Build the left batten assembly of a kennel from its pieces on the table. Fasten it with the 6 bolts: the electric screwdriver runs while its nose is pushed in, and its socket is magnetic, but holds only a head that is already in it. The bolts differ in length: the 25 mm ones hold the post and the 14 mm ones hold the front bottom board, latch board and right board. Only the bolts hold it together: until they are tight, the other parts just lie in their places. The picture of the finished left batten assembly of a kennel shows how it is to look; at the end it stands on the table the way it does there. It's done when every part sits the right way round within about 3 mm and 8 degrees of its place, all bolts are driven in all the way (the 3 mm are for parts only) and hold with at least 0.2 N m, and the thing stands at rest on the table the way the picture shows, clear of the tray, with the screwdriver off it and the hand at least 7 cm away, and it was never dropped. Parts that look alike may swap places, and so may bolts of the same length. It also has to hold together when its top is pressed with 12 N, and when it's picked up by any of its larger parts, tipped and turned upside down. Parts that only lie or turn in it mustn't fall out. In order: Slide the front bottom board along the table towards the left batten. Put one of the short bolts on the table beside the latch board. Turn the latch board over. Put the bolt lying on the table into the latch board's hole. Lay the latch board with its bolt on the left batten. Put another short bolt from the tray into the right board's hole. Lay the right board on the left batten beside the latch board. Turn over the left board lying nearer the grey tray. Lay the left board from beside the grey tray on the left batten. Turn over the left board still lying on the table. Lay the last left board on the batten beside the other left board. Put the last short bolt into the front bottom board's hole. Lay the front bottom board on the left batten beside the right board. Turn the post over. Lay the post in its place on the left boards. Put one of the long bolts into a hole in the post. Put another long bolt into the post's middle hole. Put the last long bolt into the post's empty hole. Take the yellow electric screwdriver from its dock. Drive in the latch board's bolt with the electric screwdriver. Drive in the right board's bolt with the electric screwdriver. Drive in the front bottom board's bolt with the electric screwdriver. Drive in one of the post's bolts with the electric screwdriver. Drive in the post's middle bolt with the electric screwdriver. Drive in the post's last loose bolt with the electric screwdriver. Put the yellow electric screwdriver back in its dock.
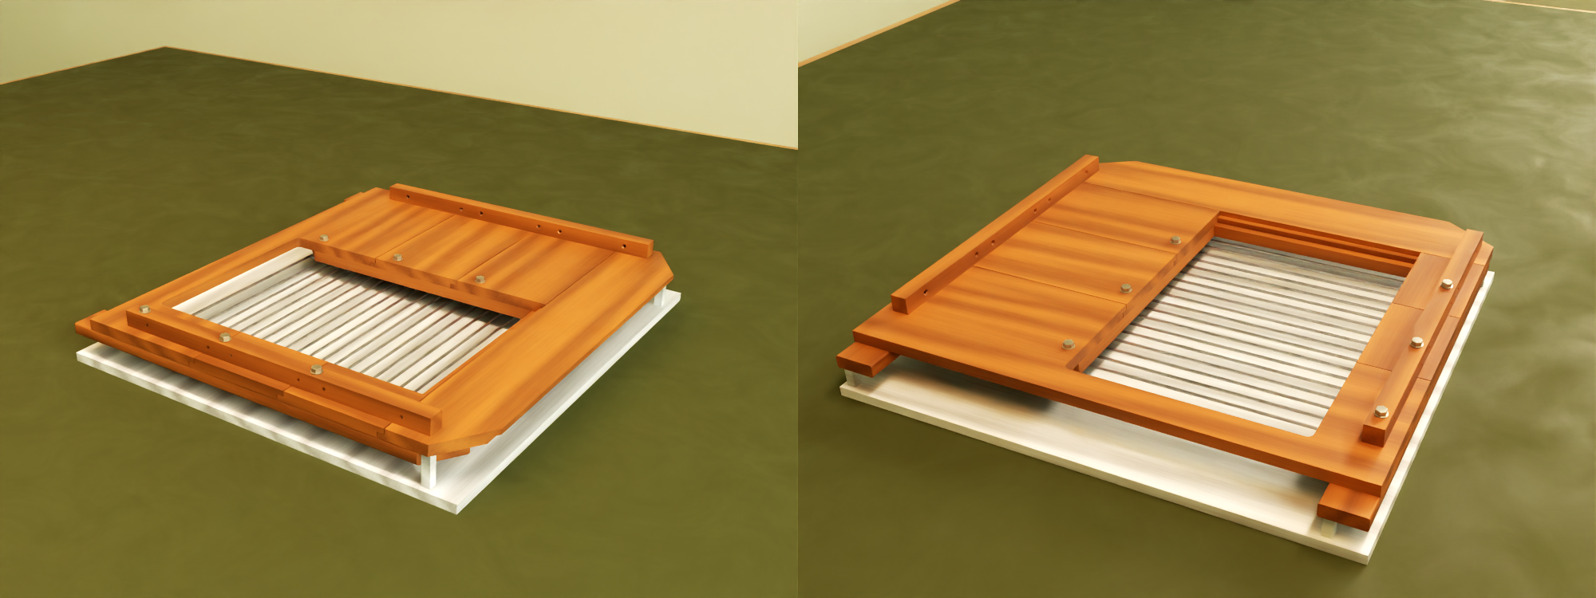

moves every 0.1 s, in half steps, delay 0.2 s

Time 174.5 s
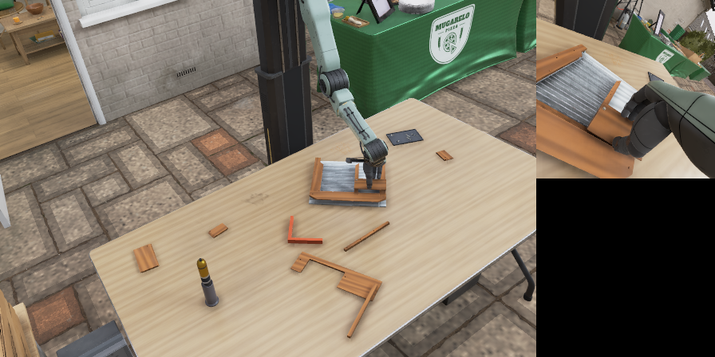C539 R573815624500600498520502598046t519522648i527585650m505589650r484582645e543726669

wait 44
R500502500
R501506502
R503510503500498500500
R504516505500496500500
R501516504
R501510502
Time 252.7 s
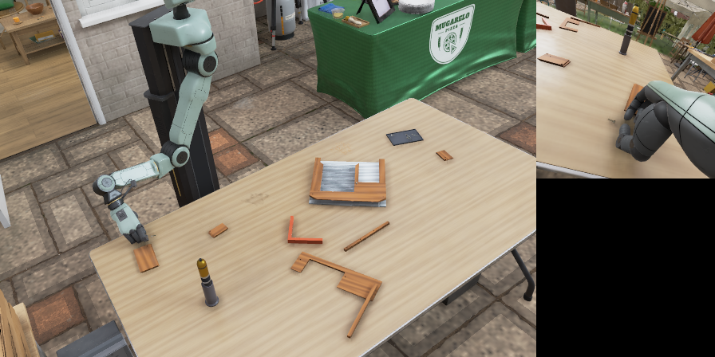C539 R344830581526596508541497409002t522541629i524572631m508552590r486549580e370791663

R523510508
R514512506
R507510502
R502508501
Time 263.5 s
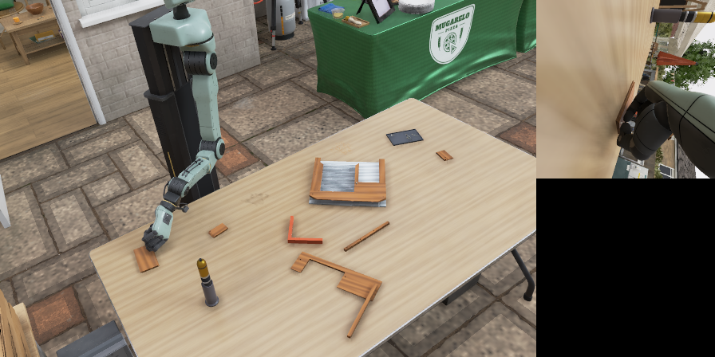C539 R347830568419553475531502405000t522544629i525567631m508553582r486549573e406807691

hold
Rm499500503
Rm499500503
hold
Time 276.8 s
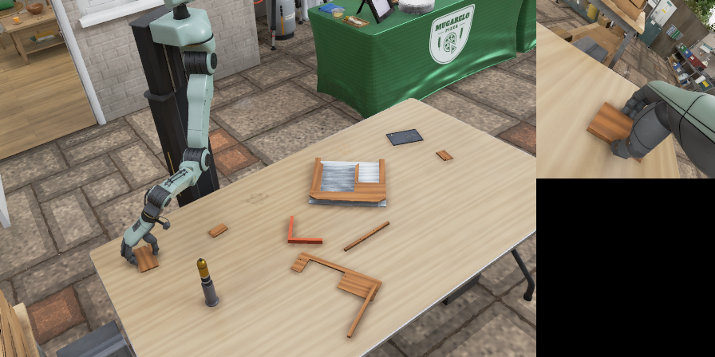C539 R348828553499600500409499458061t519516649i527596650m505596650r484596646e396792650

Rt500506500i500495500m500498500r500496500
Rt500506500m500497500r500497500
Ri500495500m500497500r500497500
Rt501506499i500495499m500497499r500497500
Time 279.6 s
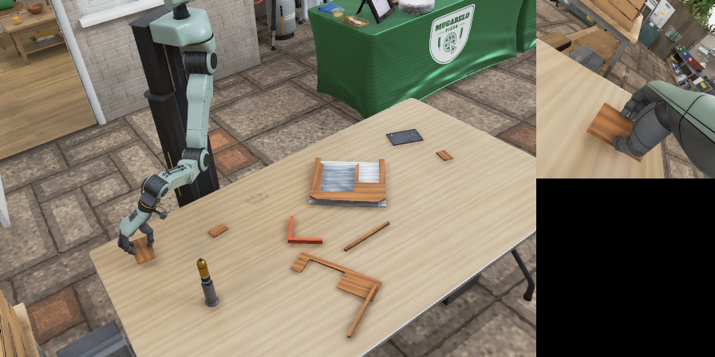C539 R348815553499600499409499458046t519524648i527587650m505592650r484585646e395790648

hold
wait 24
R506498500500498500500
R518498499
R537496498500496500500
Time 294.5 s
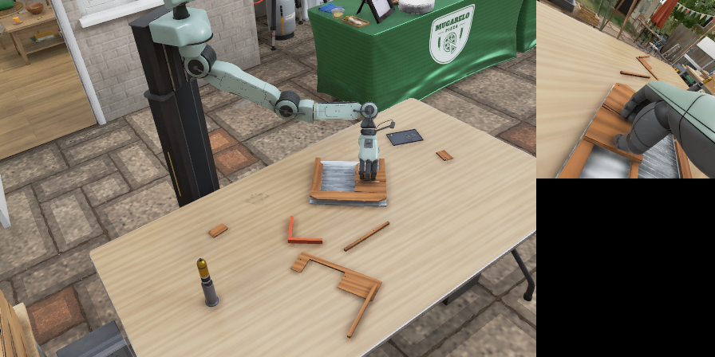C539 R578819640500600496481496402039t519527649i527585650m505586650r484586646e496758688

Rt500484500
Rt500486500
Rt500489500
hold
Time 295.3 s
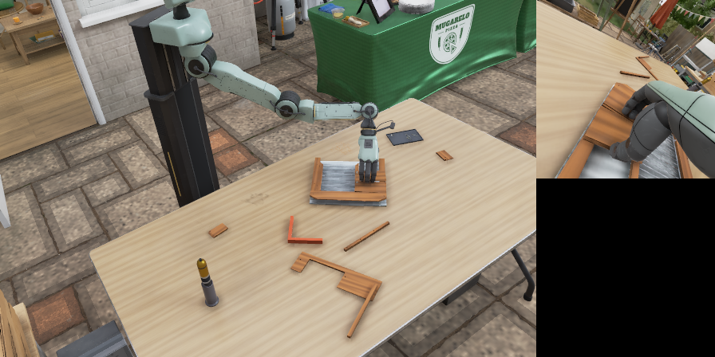C539 R578820640499600495481495402066t519509648i527594650m505594649r484594646e496758689

Rt500507500
R496502495
R498494499
R496480501t500504499
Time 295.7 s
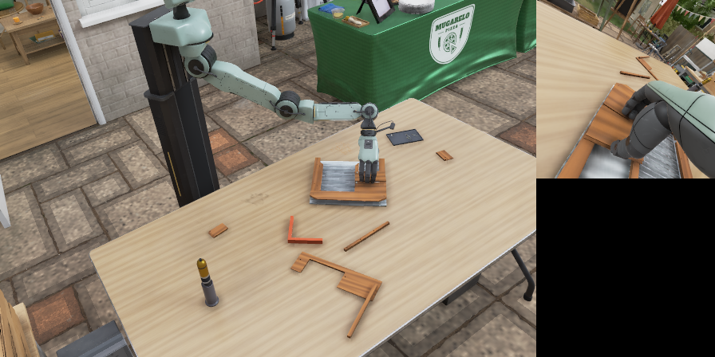C539 R578820639499600495481495402061t519514649i527594650m505594650r484594646e496758688

R491462505t500501499
R481452505
R467454507502498499500t500499500
R459458509504498499500
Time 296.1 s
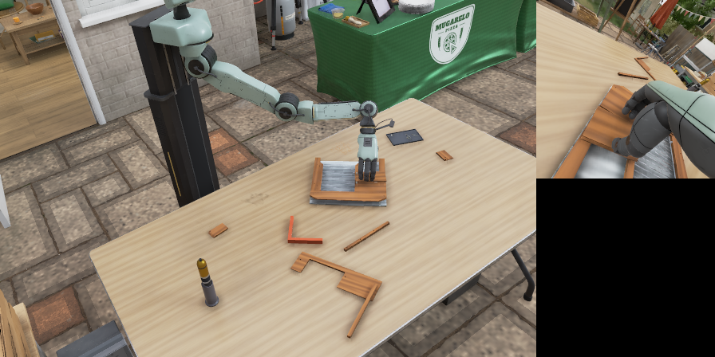C539 R577817639499600496481495402055t520520649i527594650m505594650r484594646e495761689

R461462509504498501500
R467468507504498501500
R472476506504498501500
hold
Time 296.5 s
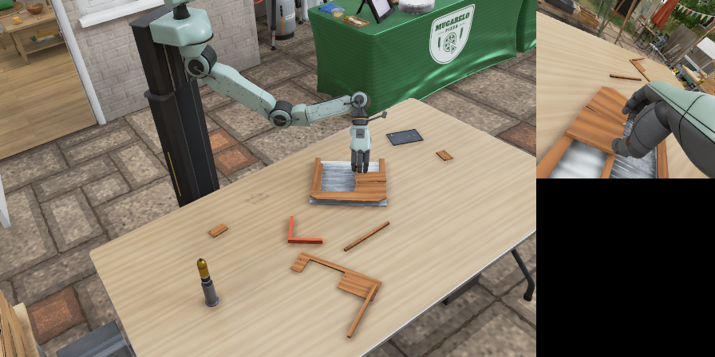C539 R569806641500600497483497402056t520519648i527594650m505594650r484594646e488770689

hold
R500500500
hold
hold
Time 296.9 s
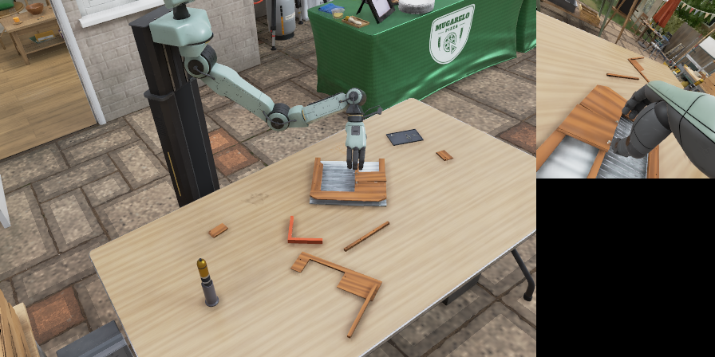C539 R566803642500600499484499401056t520519648i527594650m505594650r484594646e486773689

hold
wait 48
Rt501507498i499495501m500495498r500499499
Rt503521488i497485502m500476486r500483493
Rt506532466i496472501m502461462r501460472
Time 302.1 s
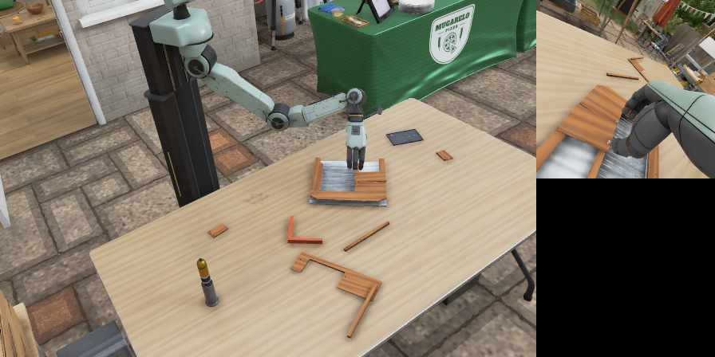C539 R566803642500600499483499401056t520519648i527594650m505594650r484594646e486772689

Rt506526457i497473499m502468452r502459450
Rt504511463i499483497m502485463r499475449
Rt501501483i500493498r500495468
Rt501500493i500495499m501498492r501501487
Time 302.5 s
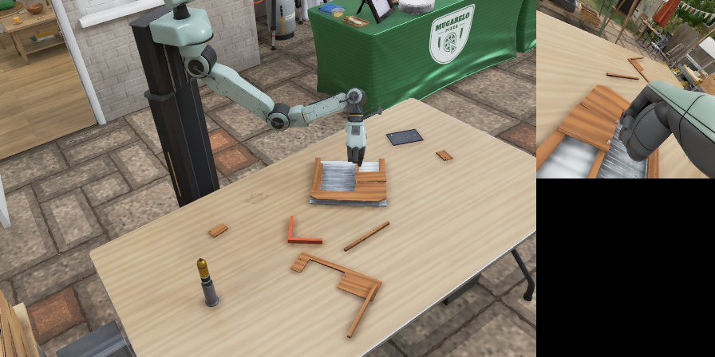C539 R566803642500600499483499401000t526553610i523565651m507553604r485550604e486772689

Rt500500497i501495499m500500494r502500494
hold
Ri500499500m500501498
hold
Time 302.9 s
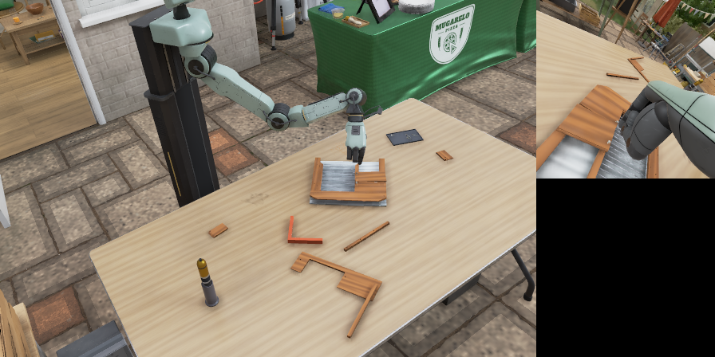C539 R566803642500600499483499401000t527553598i523559649m508552592r486549582e486772689

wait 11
R502500501
R517506508500490500500
R533514520500478500500
R550528532498466501500
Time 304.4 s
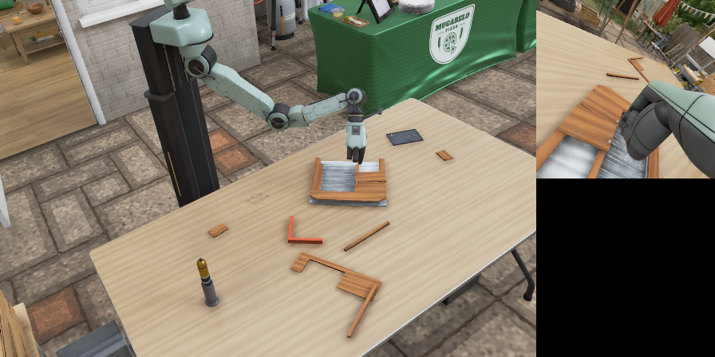C539 R566803642500600499484499401000t527553597i523558649m508553590r487548580e486772689

R565540540500456500500
R568550541499456498500
R560552535499462498500
R538546525501474498500
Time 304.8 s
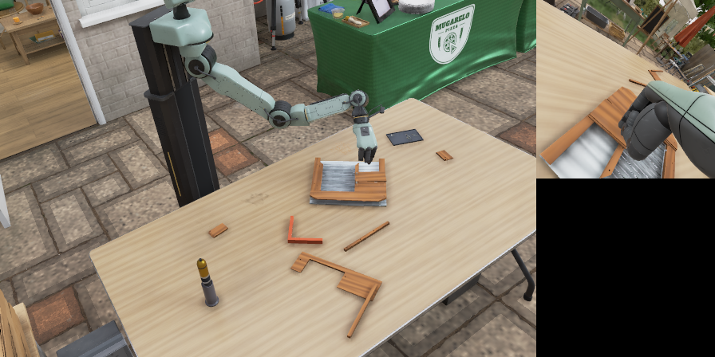C539 R576809649499600499508499400000t527553597i523558649m508553590r487548580e487771692

R517538510501488496500
R505530503
R500522500
R498514499
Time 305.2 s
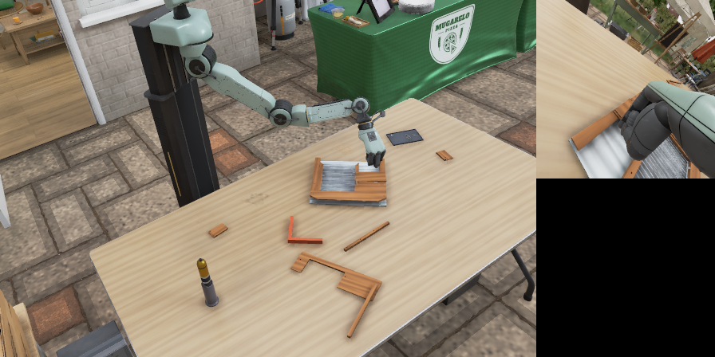C539 R585820654500600499528499404000t527553597i523558649m508553590r487548580e488771694

R499506496500500500500
R498502494
R498500494
R498500494
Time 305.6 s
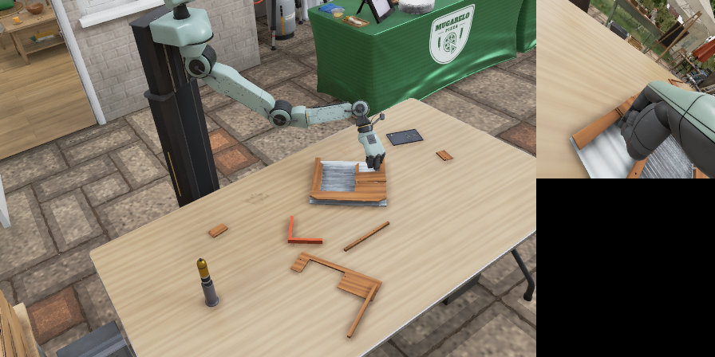C539 R585822654500600499528499404000t527553597i523558649m508553590r487548580e488772694

R499498496
R499500496
R499500496
R499500496
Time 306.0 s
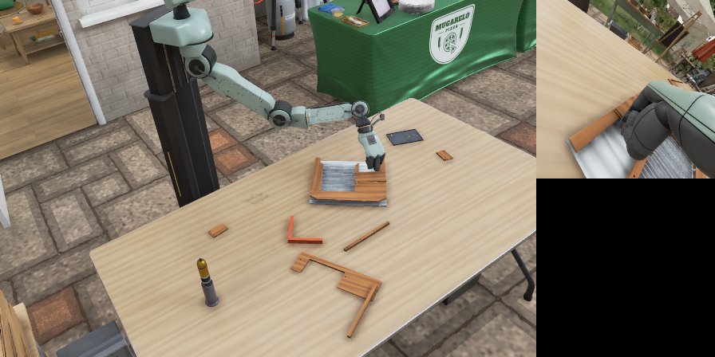C539 R585822653500600499528499404000t527553597i523558649m508553590r487548580e487772693

hold
R501498502
R502494506
R502484506
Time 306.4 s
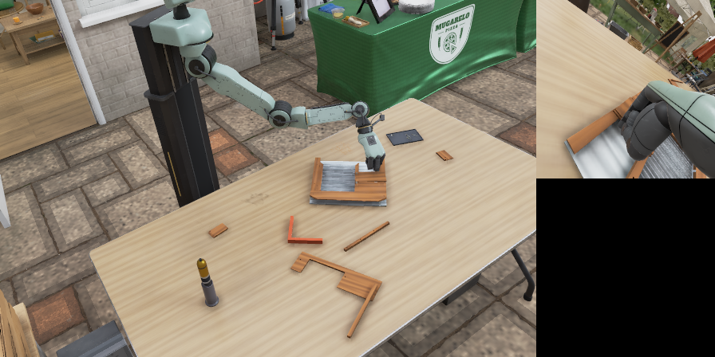C539 R585822652500600499528499404000t527553597i523558649m508553590r487548580e487772693

R499476502
R487474489
R474480472
R457488450
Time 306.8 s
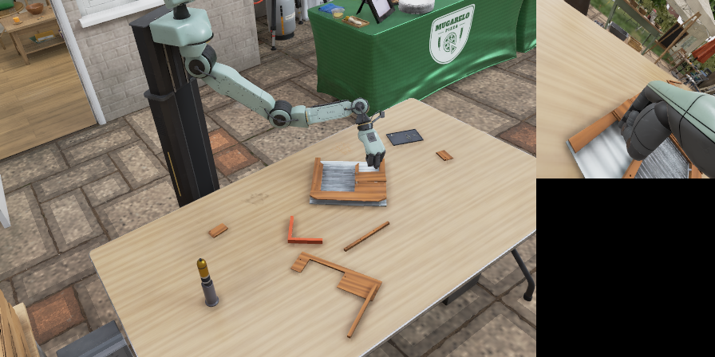C539 R585818653500600499528499404000t527553597i523558649m508553590r487548580e488772693

R440494434
R435500429
R439504432
R457512452
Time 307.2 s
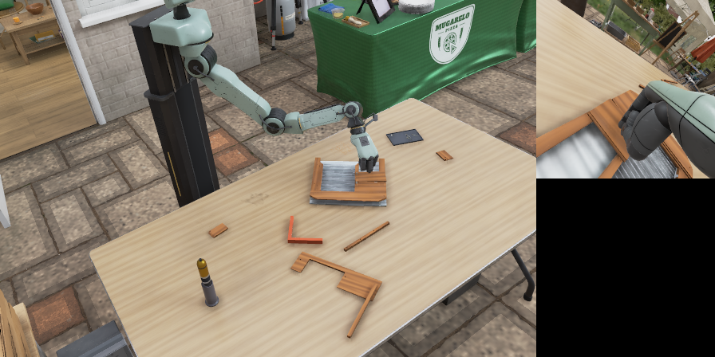C539 R574816641501600499528499404000t527553597i523558649m508553590r487548580e481778689

R477518475
R492516492
R498512501
R501504504
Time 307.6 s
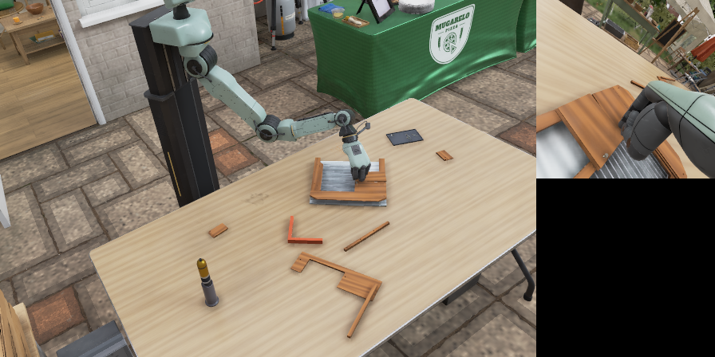C539 R566819632500600499528499404000t527553597i523558649m508553590r487548580e474783685

R502500506
R502500506
R502500506
R502500506
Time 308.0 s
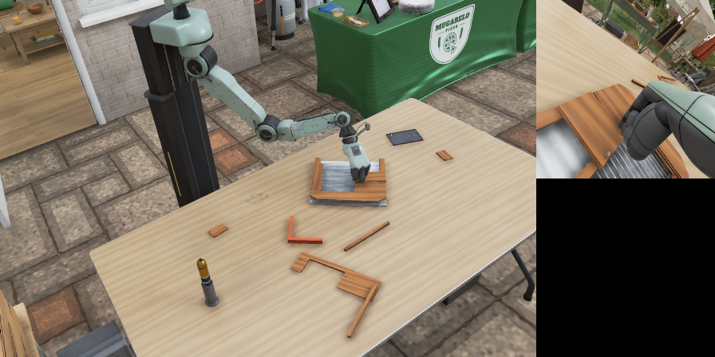C539 R566820633500600499528499404000t527553597i523558649m508553590r487548580e473784685

hold
hold
hold
R499492498
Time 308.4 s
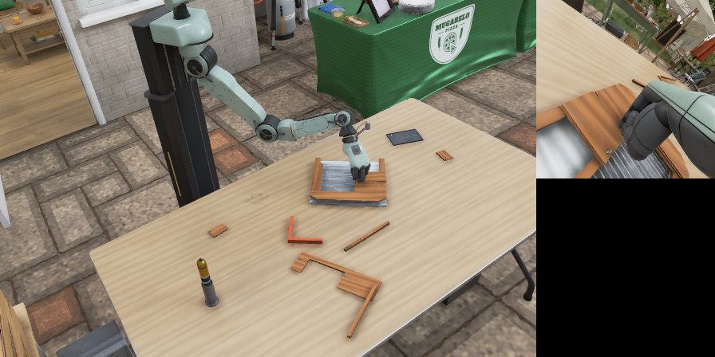C539 R566820633500600499528499404000t527553597i523557649m508553590r487548580e474784686

R499484496500502500500i500501500
R499468504500512500500
R499456517500526500500
R500446531500540500500
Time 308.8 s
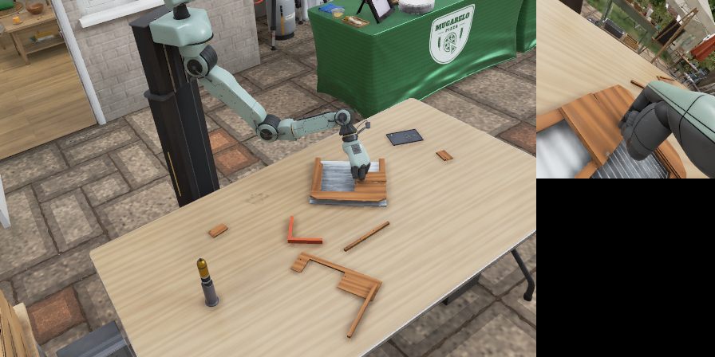C539 R566818633500600499527499404000t527553597i523556649m508553590r487548580e474783685

R502442539501548502500i500502501
R501450535499542502500
R501464525499532502500
R500480515501518502500
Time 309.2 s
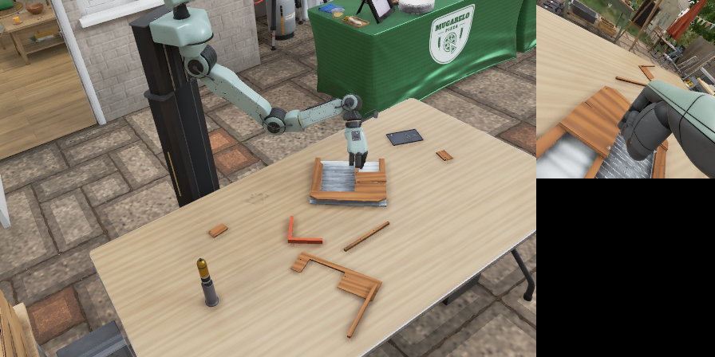C539 R566805640501600499496499400000t527553597i524556648m508553590r487548580e482777688

hold
hold
hold
hold
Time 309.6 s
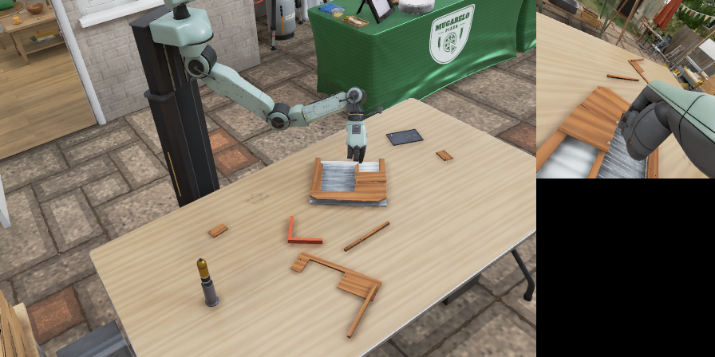C539 R566802642500600498485498401000t527553597i524557649m508553590r487548580e486772690

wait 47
R499500498
R499508490500492500500
R500520479500478500500
R499538465500464500500
R498554455500454500500
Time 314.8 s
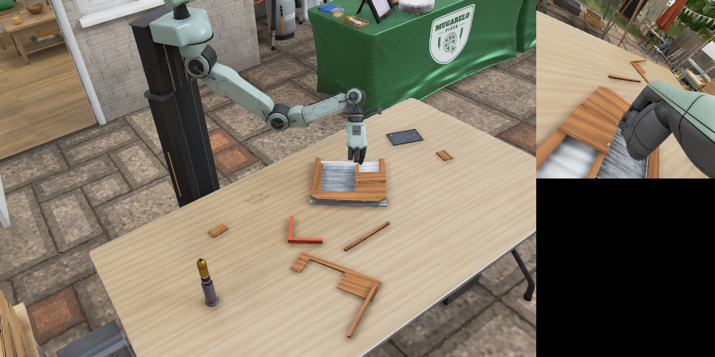C539 R566803641499600499490499401000t527553597i524557649m508553590r487548580e486773689

R498560457501454498500
R499558465501464498500
R498542480499478498500
R498528494
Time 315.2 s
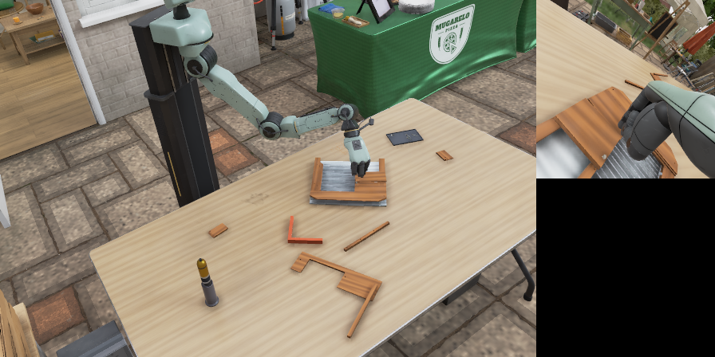C539 R566815632499600499522500402000t527553597i524557649m508553590r487548580e477780685

R501514502
R502504506
R502500506
R500500506
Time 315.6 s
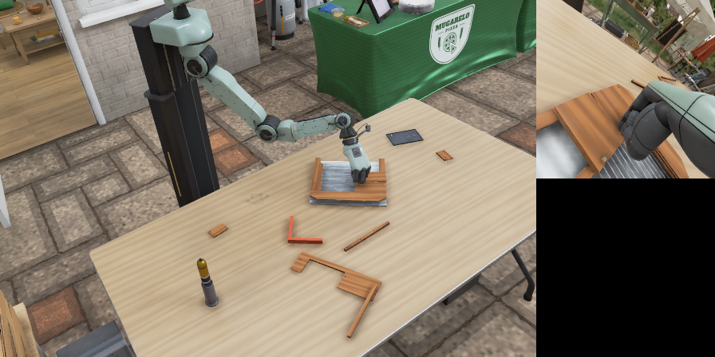C539 R566820630500600499528499404000t527553597i524557649m508553590r487548580e474783684

R500500506
R501500504
R501500504
hold
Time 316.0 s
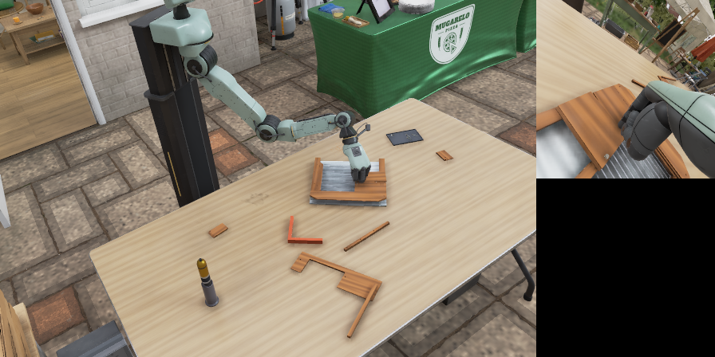C539 R566820632500600499528499404000t527553597i524557649m508553590r487548580e474783685

hold
R501500498
R501492498
R504484499
